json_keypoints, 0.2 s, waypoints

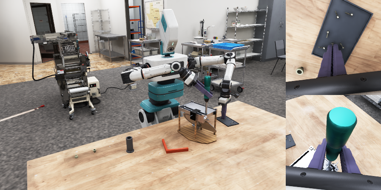R 614 -61 309, 55 54 -64, 71 -71 1, 30. L 448 244 15, 0 0 -100, 40 -92 0, 2. Base. Camera 1533 -942 768, -85 41 -34, 45 89 -5
{"right": {"points": [547.8, -125.2, 385.5, 596.2, -42.7, 308.8, 631.8, -78.5, 309.3]}, "left": {"points": [447.8, 244.4, 135.4, 451.9, 234.5, 15.4, 443.2, 254.3, 15.4]}, "base": [0.0, 0.0, 0.000]}

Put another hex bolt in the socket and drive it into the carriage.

{"right": {"points": [548.4, -125.4, 381.7, 607.3, -53.5, 305.2, 621.4, -67.7, 305.3]}, "left": {"points": [448.1, 244.4, 135.4, 451.9, 235.2, 15.4, 443.8, 253.5, 15.4]}, "base": [-0.2, 0.0, 0.000]}
